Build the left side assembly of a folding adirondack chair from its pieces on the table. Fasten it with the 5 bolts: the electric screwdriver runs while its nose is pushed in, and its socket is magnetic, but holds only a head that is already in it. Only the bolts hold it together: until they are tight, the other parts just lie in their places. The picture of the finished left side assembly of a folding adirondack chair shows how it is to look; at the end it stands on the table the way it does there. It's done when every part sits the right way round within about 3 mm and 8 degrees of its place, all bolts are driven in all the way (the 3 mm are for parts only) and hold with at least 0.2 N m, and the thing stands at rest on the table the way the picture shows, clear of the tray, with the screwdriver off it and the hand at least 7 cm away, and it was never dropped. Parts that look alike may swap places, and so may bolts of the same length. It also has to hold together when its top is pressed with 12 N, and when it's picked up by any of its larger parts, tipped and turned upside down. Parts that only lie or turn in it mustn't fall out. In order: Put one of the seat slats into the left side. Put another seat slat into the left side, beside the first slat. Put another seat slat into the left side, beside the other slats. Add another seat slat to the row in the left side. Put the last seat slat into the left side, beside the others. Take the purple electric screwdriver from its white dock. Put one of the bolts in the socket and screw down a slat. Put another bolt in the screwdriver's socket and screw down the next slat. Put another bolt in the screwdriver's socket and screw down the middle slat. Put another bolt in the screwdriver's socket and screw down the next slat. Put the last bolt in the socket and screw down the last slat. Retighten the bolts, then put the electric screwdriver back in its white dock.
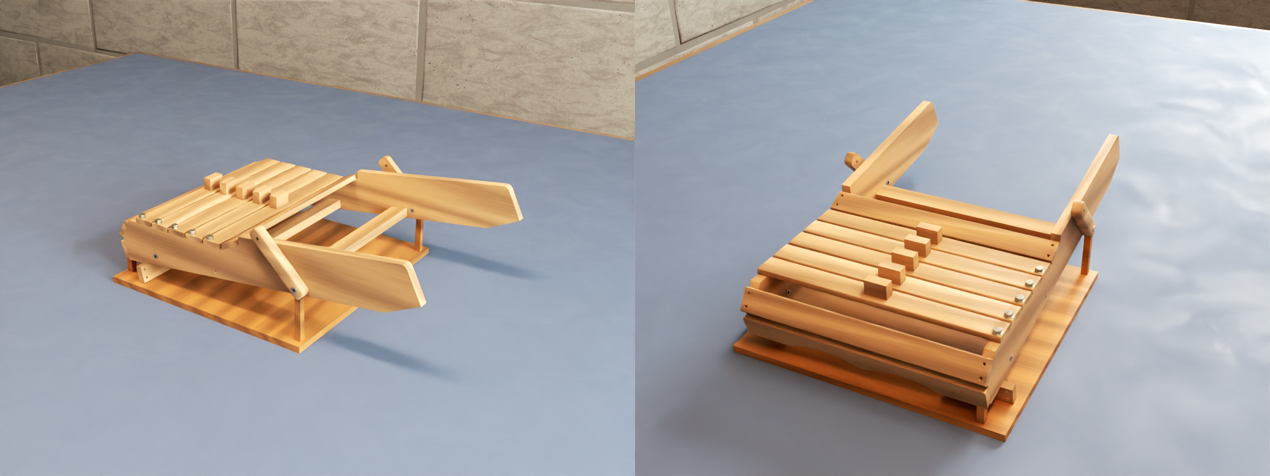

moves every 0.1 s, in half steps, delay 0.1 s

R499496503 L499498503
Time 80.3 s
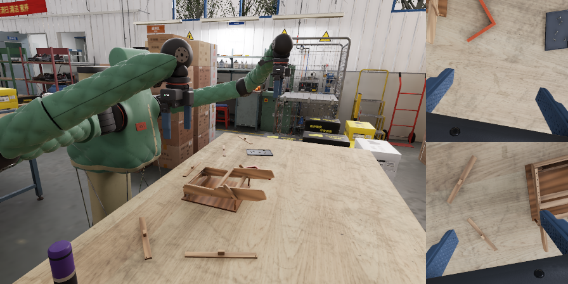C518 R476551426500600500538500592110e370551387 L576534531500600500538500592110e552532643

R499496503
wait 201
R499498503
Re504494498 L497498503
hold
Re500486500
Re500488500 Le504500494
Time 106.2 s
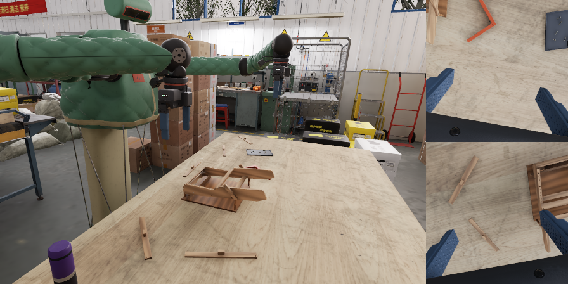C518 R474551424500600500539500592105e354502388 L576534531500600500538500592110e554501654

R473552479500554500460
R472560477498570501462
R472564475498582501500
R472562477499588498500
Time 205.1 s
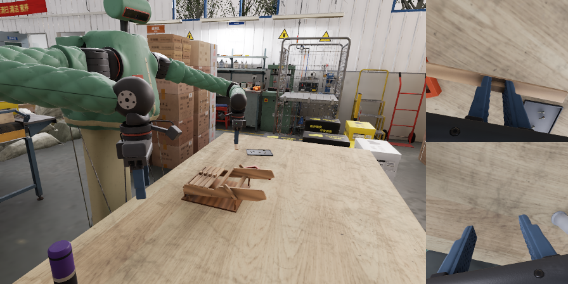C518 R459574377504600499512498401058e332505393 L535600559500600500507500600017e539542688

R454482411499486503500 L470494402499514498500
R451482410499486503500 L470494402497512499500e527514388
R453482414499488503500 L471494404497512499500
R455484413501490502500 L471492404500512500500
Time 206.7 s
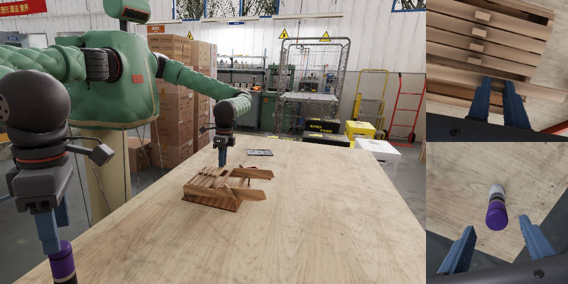C518 R438571333500600500530500405058e326504395 L513598478500600500537500593017e544548603

L489520465
L495518485
hold
hold
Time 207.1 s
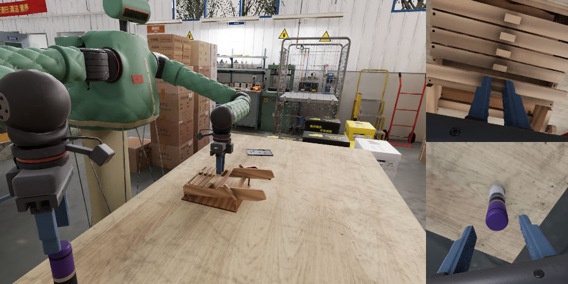C518 R438571333500600500530500405058e326505395 L511603471500600500538500592017e541549594

L499496503
hold
hold
hold
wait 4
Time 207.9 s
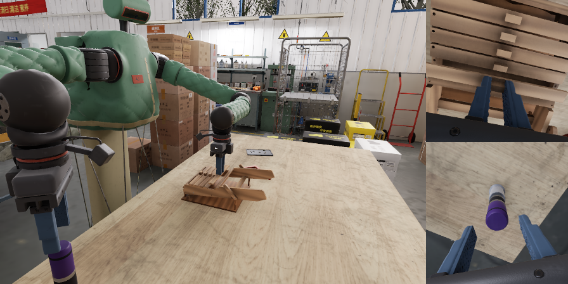C518 R438571334500600500530500405058e326505395 L511603471500600500538500592017e541550594

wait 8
L499498503502500499500
L498502501
L497506499502500499500
L497512499
L498512501
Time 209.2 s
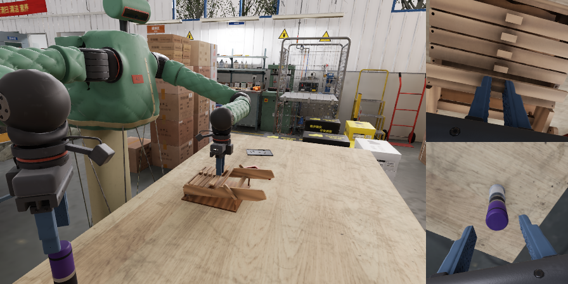C518 R438571333500600500530500405058e326505395 L511604470500600501538499592017e541550593

L499510503
L499508503
L499506503
L499504503
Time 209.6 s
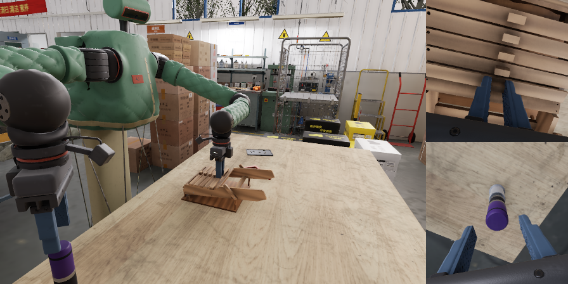C518 R438571334500600500530500405058e326505395 L511606470500600501538499592017e540551593

L499502503
L499504503
L499504503
L498506501
L498504501
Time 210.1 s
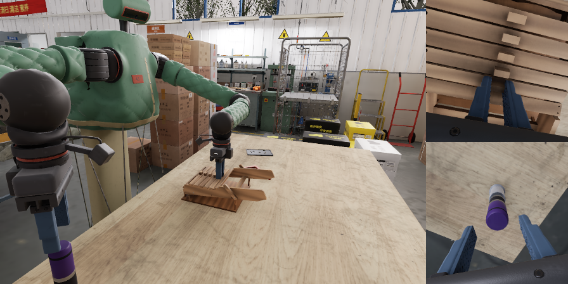C518 R437571334500600500530500405058e327505395 L511607470500600501538499592017e540552593

L498500501500500500515
hold
hold
hold
hold
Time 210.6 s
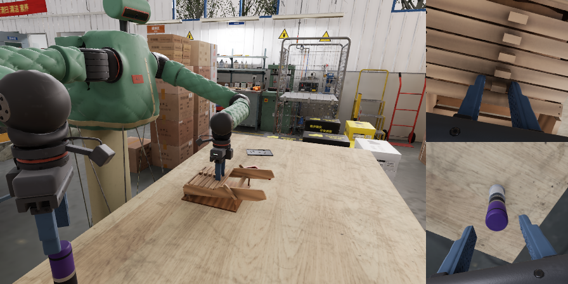C518 R438571333500600500530500405058e327505395 L511608470500600501538499592031e540552593

L497484503
L499470503e501482487
L499460503
L501456502
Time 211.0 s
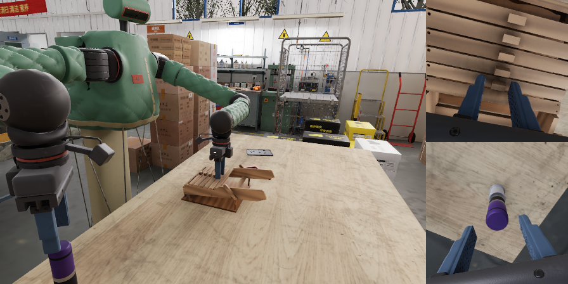C518 R438571334500600500530500405058e326505395 L510605470500600501538499592032e541550593

L499470503
hold
hold
L499496503
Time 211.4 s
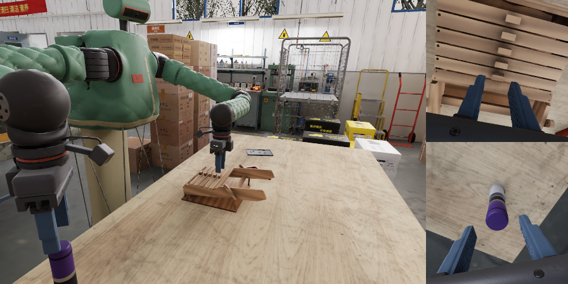C518 R438571333500600500530500405058e326504395 L511600470500600501538499592032e541547593

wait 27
L499500503
L500514504
L501530506
L498536505
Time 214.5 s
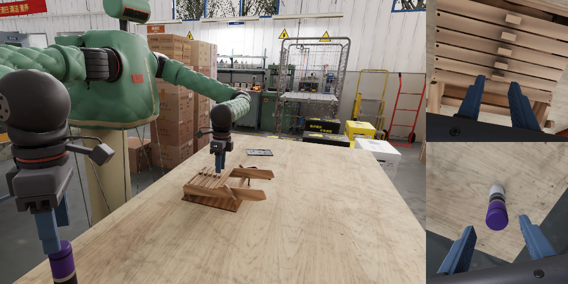C518 R438571333500600500530500405058e326504395 L511601470500600501538499592032e541548593

L499528503
L499514503
L499504503
hold
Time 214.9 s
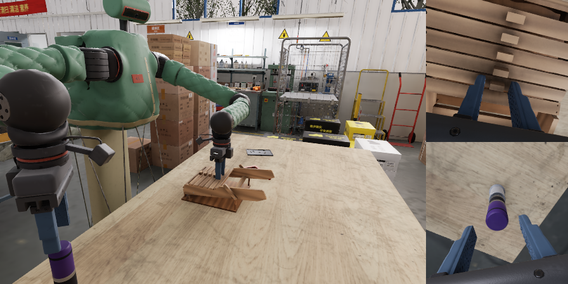C518 R438571333500600500530500405058e326504395 L511607471500600501538499592032e540551594

L499496503498500501468
L499496503
hold
hold
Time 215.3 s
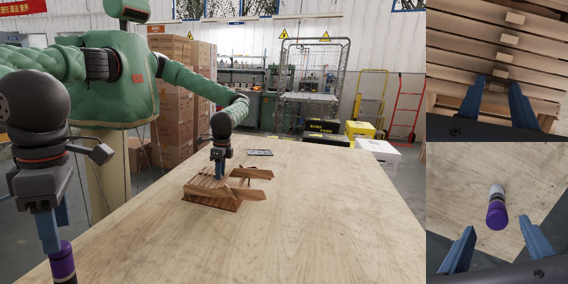C518 R438571334500600500530500405058e326504395 L511607471500600500538500592022e540552594

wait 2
L499496503
L499486503
L499476503
L499474503
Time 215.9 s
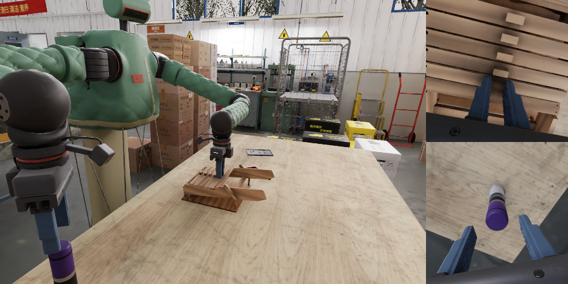C518 R438571333500600500530500405058e326504395 L511606471500600500538500592017e540551594

L499478503
L499484503
hold
hold
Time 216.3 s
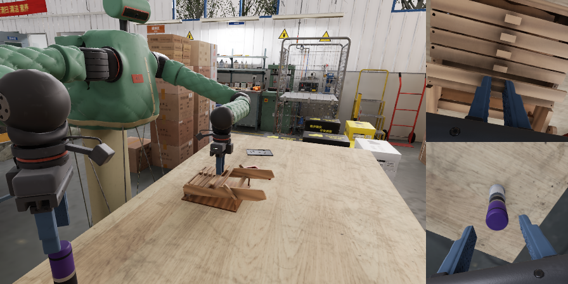C518 R438571333500600500530500405058e326504395 L511603471500600500538500592017e541550594

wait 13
L499500503
L499506503
L501510502
L500510500e496502486
L498508501
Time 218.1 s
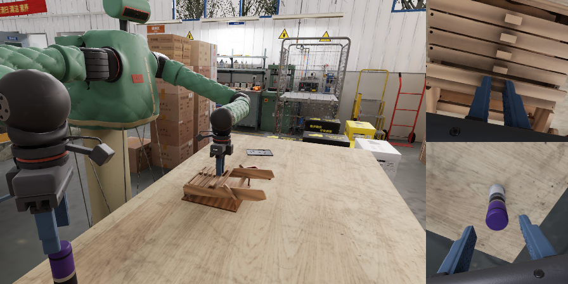C518 R438571333500600500530500405058e326504395 L511604471500600500538500592017e541550594

L499508503
L499506503
L499504503
L499502503
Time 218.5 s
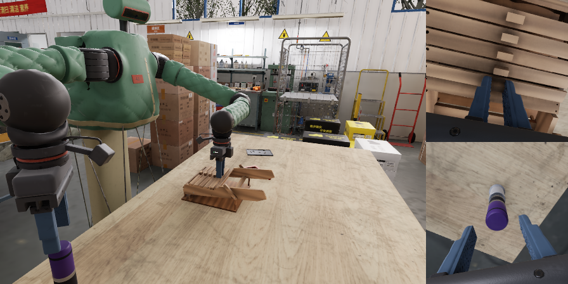C518 R438571333500600500530500405058e326505395 L511606471500600500538500592017e541551594

L499502503
L499502503
L499502503
hold
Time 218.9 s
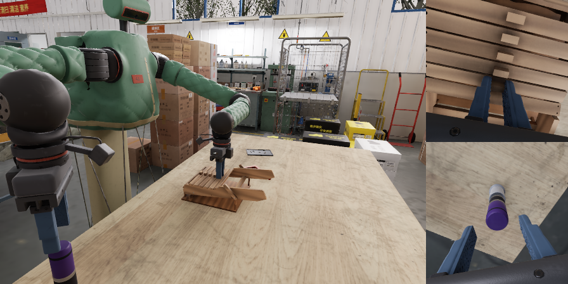C518 R437571334500600500530500405058e326505395 L511607471500600500538500592017e541551594

L499498503499500498515
hold
hold
hold
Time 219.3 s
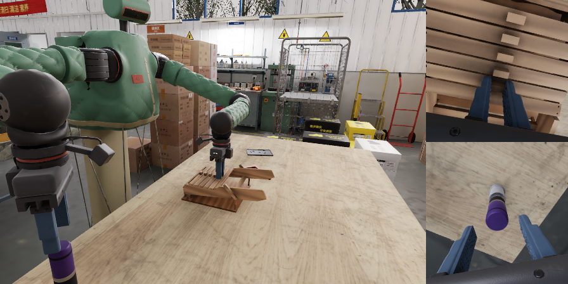C518 R438571333500600500530500405058e326505395 L511607471501600500538500592024e541551594

hold
L499486503
L499472503
L498460501
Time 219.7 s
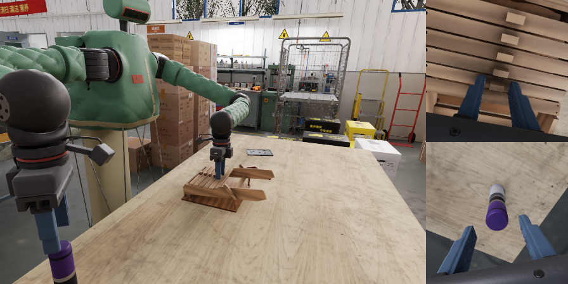C518 R438571333500600500530500405058e326505395 L511606471501600500538500592032e541551594

L499458503
L499468503
L499482503
hold
